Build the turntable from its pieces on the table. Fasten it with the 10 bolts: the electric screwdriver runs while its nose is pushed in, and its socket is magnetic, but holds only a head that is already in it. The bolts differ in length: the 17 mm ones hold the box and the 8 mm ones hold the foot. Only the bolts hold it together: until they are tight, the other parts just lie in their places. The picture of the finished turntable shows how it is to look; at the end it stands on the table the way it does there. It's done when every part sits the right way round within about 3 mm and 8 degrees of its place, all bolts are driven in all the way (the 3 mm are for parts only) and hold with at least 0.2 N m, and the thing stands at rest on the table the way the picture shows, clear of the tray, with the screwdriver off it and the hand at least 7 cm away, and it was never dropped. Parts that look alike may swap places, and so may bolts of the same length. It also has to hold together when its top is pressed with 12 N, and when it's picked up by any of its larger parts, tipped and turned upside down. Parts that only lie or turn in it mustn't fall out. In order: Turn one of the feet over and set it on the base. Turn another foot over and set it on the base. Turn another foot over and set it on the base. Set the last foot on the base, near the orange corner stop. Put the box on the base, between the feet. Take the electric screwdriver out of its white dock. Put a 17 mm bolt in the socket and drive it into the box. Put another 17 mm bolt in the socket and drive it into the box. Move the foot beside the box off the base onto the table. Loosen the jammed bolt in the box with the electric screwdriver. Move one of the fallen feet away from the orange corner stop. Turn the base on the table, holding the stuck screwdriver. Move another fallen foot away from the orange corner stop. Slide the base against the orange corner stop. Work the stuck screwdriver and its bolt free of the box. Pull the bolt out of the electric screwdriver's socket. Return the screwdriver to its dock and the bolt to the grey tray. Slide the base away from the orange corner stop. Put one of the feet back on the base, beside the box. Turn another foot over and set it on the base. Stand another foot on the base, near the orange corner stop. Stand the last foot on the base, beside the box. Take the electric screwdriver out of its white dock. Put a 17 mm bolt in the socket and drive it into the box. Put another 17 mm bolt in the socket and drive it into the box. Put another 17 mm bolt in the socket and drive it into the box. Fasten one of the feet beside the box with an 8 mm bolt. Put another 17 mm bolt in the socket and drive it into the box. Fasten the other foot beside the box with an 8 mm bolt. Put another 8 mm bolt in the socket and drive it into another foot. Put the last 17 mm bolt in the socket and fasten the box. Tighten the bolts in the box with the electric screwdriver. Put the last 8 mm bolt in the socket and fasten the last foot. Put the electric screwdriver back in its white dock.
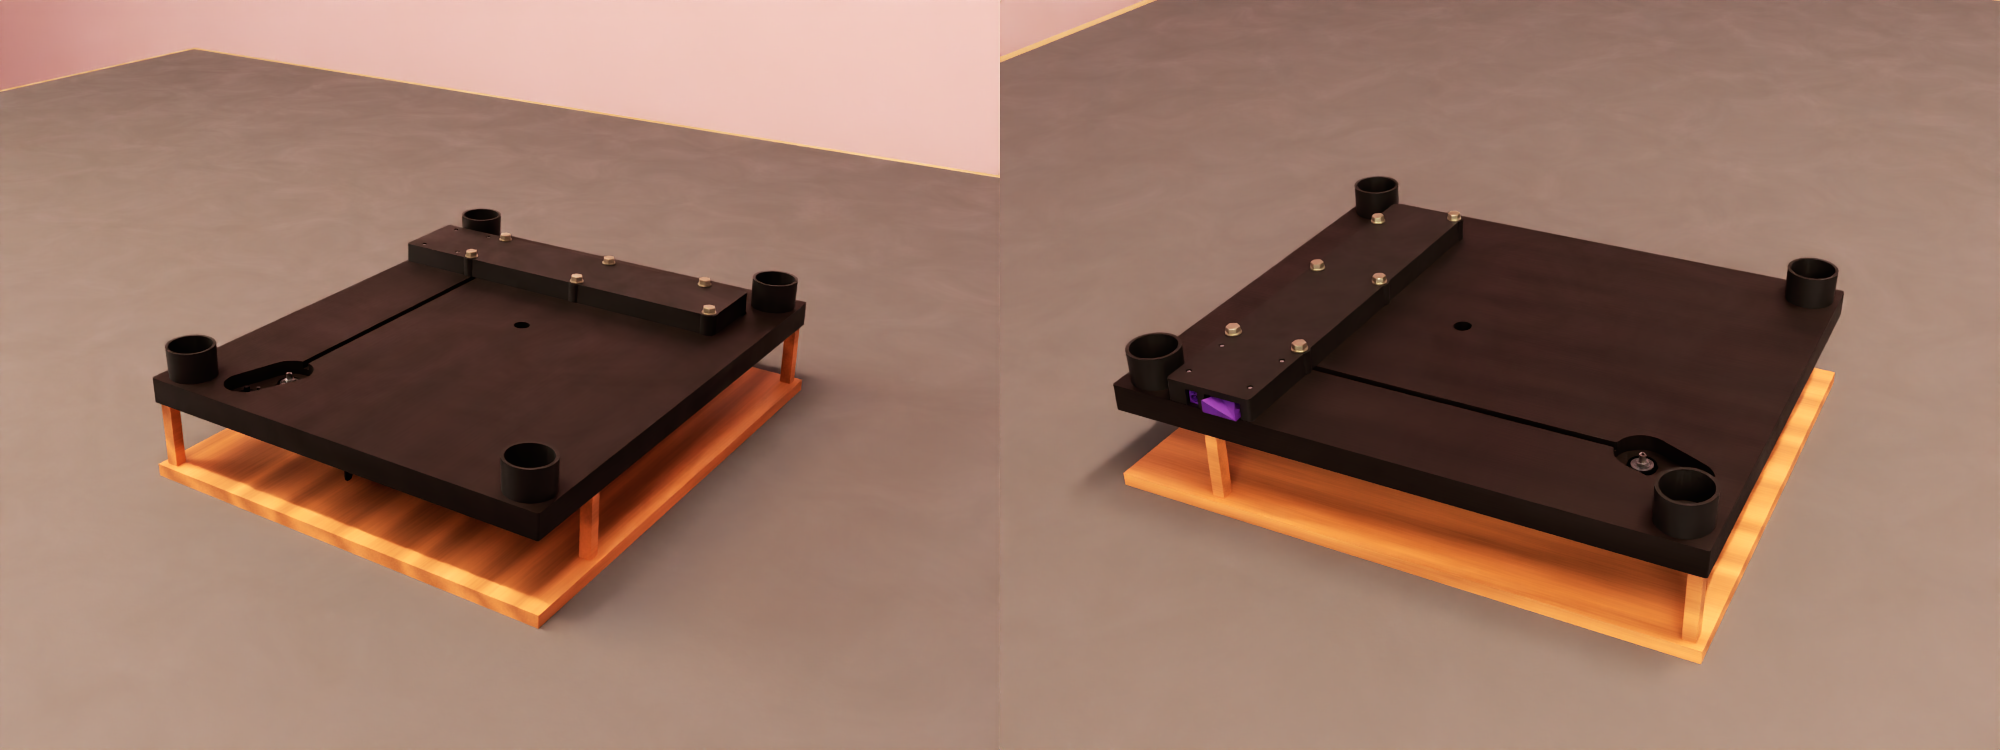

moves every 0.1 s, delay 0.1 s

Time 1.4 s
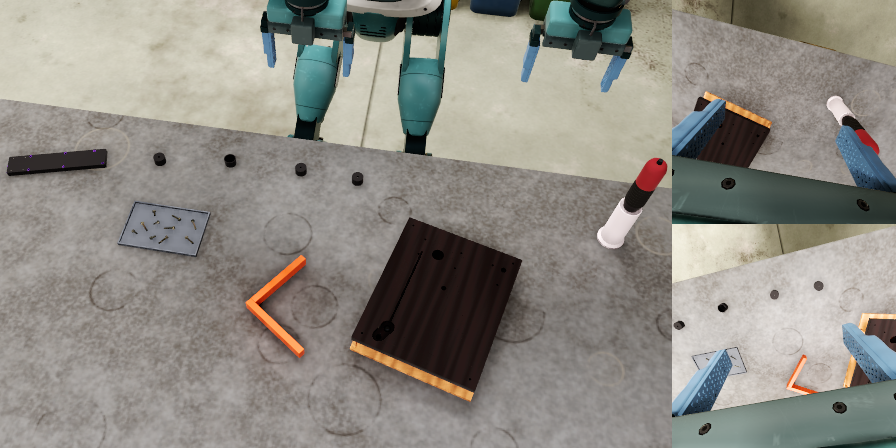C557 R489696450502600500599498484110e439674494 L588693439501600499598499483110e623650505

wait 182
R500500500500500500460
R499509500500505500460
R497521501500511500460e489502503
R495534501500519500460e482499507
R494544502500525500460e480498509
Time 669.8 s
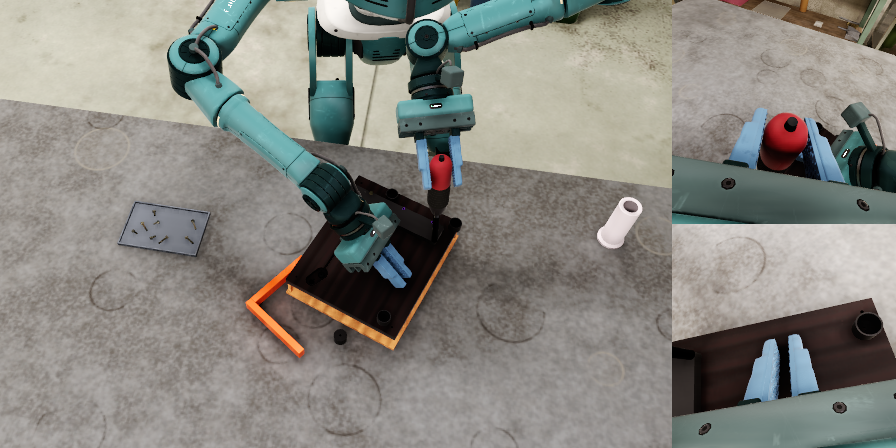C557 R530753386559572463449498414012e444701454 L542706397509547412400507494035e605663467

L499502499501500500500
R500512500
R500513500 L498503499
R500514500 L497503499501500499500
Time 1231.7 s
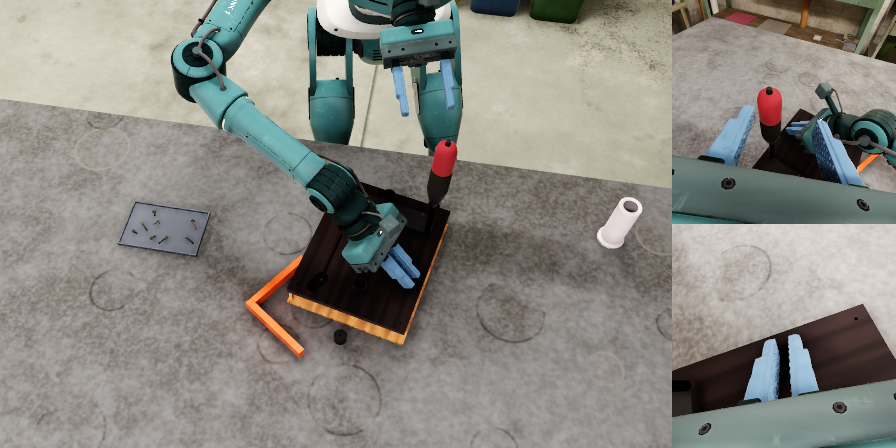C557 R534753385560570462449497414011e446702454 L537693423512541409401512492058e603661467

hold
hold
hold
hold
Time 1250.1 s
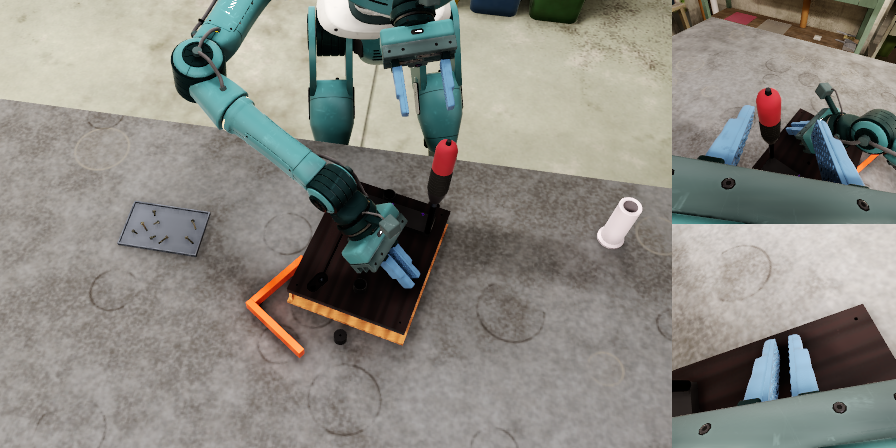C557 R534753385560570462449497414011e446702454 L537693423512541409401512492058e603661467

hold
hold
hold
hold
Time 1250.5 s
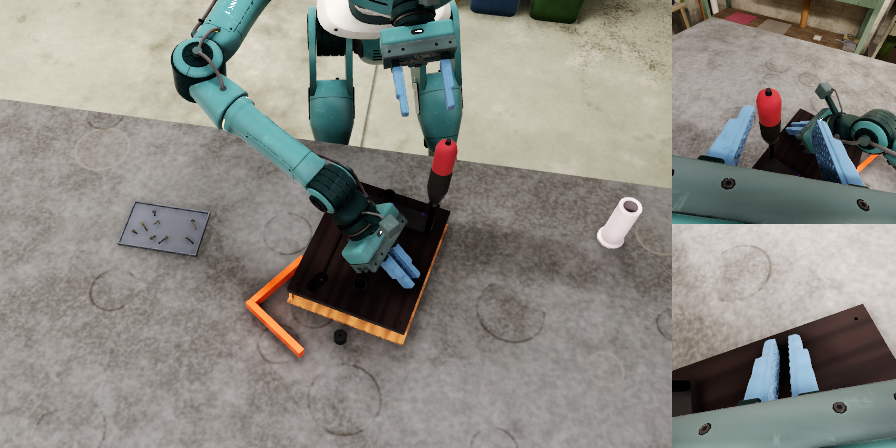C557 R534753385560570462449497414011e446702454 L537693423512541409401512492058e603661467

hold
hold
hold
hold
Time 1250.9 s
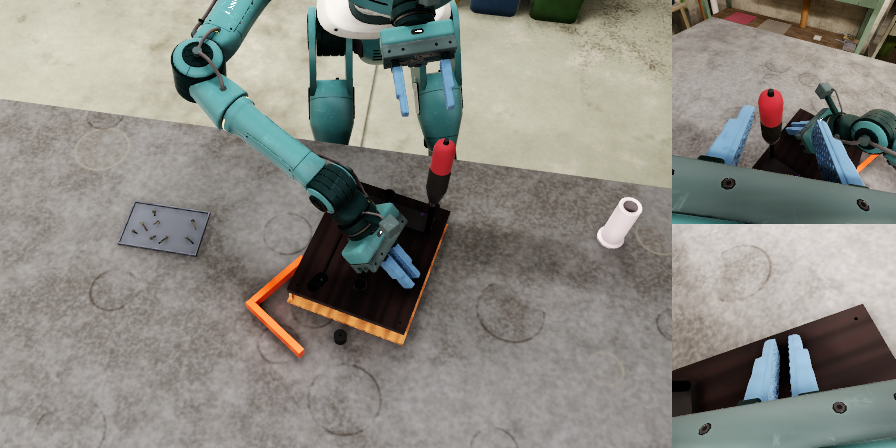C557 R534753385560570462449497414011e446702454 L537693423512541409401512492058e603661467

hold
hold
hold
hold
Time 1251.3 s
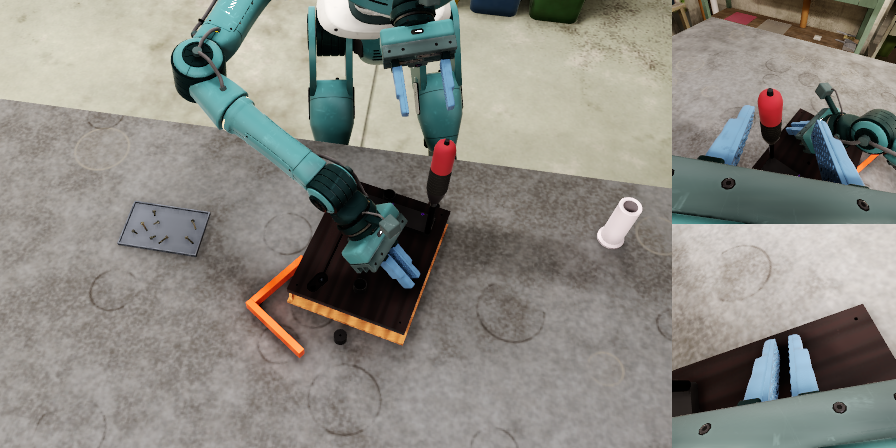C557 R534753385560570462449497414011e446702454 L537693423512541409401512492058e603661467

hold
hold
hold
hold
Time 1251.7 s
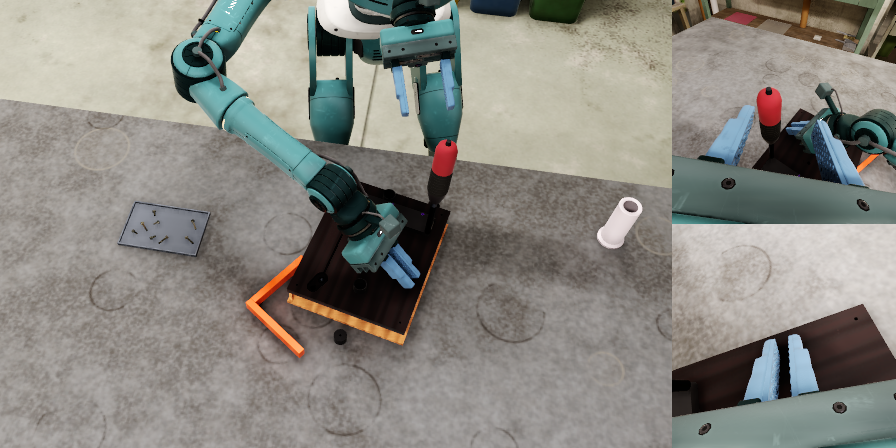C557 R534753385560570462449497414011e446702454 L537693423512541409401512492058e603661467

hold
hold
hold
hold
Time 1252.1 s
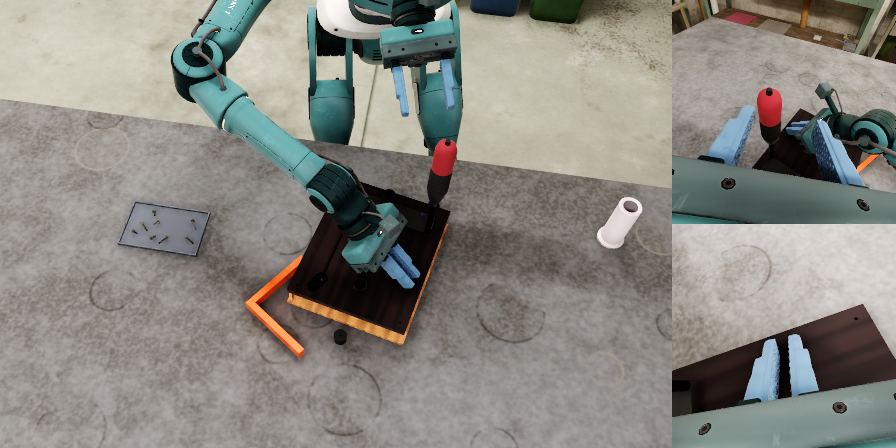C557 R534753385560570462449497414011e446702454 L537693423512541409401512492058e603661467

hold
hold
hold
hold
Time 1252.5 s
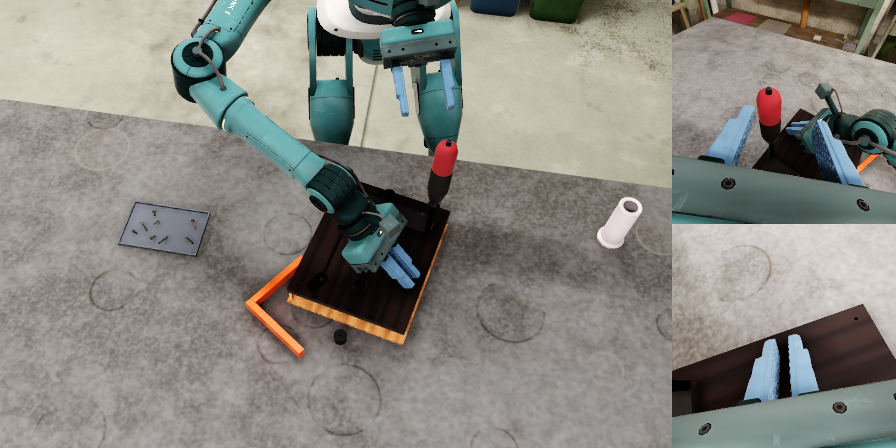C557 R534753385560570462449497414011e446702454 L537693423512541409401512492058e603661467

hold
hold
hold
hold
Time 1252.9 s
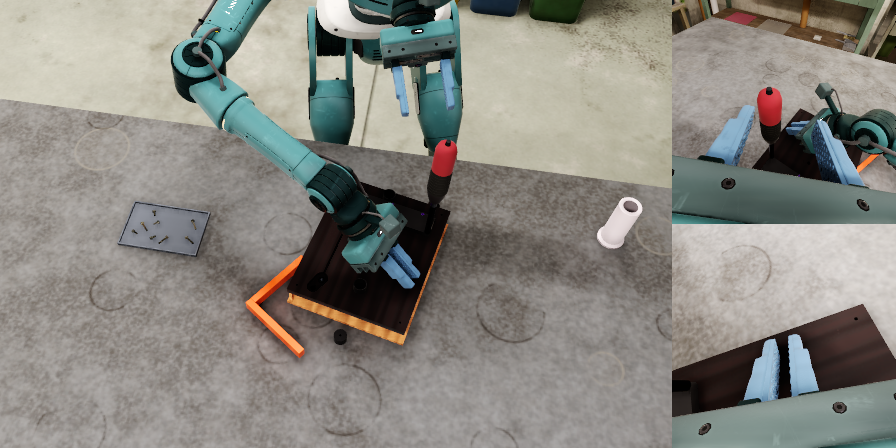C557 R534753385560570462449497414011e446702454 L537693423512541409401512492058e603661467

hold
hold
hold
hold
